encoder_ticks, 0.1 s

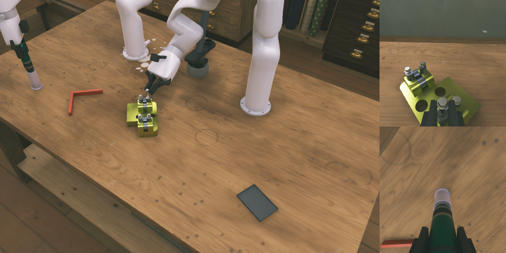R joints 84 -25 -97 116 -28 64 47, 508 -510 192, -1 -1 -100, -75 -67 1, 35. L joints 61 5 15 148 -89 62 151, 320 -3 116, 89 0 -45, 1 -100 2, 14. Camera 1063 694 947, -57 -39 -72, -57 82 1
3000,1763,941,3369,1725,2772,2587,35,2747,2106,2224,3733,1034,2749,3764,14

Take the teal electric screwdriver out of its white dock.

3000,1763,941,3369,1725,2771,2587,1,2747,2110,2223,3731,1032,2750,3766,6
